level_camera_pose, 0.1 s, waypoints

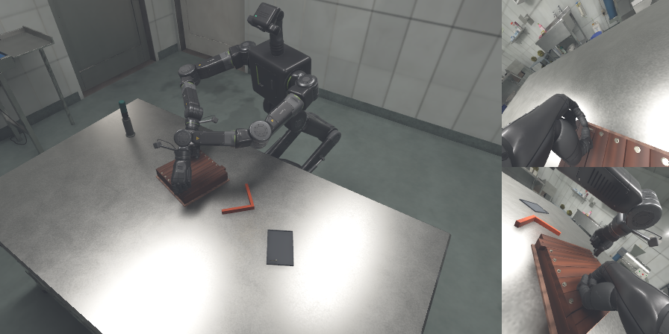R -253 1022 1148, -1 93 -36, -7 -36 -93, 0, tips 34 68 98, 21 43 63, 5 40 64, -10 38 59, -22 37 55. L -281 1007 941, -1 100 0, 5 0 100, 0, tips 17 -37 106, 19 -53 108, 7 -45 63, -10 -43 56, -22 -42 51. Base. Camera 1059, 0 68 73, 100 -1 0
R437756537499593464493464407000t500500500i500500500m500500500r500500500l500500500 L430752485499600500505500600000t500500500i500500500m500500500r500500500l500500500 B500500500

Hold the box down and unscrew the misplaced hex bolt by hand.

R436760538497594466494466406000t498488510i500499501r500500501 L430752485500600500476500597000t502494497i501507496l500500501
